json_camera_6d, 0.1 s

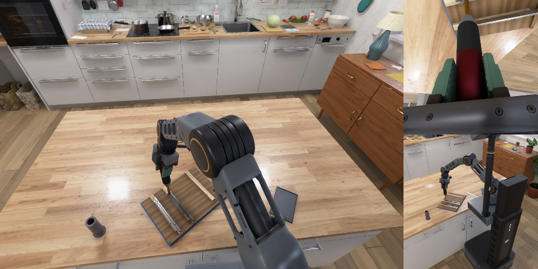R -150 138 770, -20 83 53, 66 51 -55, 34. Base. Camera 829, 0 -73 -68
{"arm": {"position": [-0.150, 0.138, 0.770], "rotation": [0.728, -0.236, 0.643, 0.656, 0.512, -0.555], "gripper": 0.034}, "base": [0.000, 0.000, 0.000]}

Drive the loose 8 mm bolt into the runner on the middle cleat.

{"arm": {"position": [-0.150, 0.140, 0.772], "rotation": [0.728, -0.237, 0.643, 0.656, 0.513, -0.554], "gripper": 0.001}, "base": [0.000, 0.000, 0.000]}
